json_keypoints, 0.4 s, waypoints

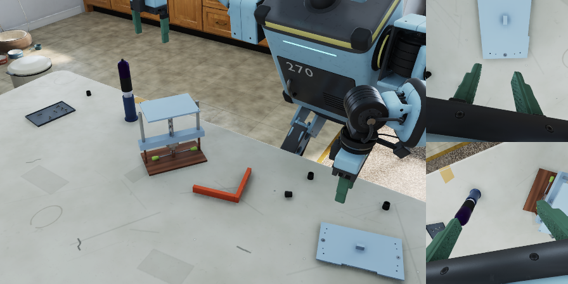R 400 -409 323, 0 0 -100, 0 100 0, 110. L 484 290 160, 0 -1 -100, 99 14 -1, 44. Base. Camera 1162 506 762, -61 -54 -58, -66 75 -1
{"right": {"points": [400.4, -409.3, 443.3, 400.3, -474.0, 323.1, 400.3, -344.0, 323.5]}, "left": {"points": [484.0, 291.6, 279.9, 515.4, 295.1, 159.7, 451.7, 285.9, 160.1]}, "base": [0.0, 0.0, 0.000]}

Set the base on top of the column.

{"right": {"points": [400.3, -409.2, 443.4, 400.2, -474.0, 323.3, 400.2, -344.0, 323.5]}, "left": {"points": [487.8, 329.7, 246.7, 516.9, 342.0, 126.5, 457.8, 316.5, 126.8]}}
